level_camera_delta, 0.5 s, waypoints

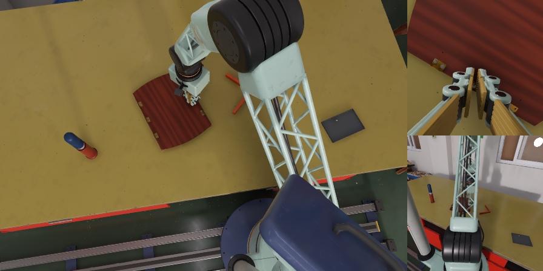R -54 1192 525, 0 100 0, -79 0 61, 6. Base. Camera 1235, -1 95 30, 100 1 0

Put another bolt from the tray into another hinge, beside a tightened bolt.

R500501500500500500494 B500500500
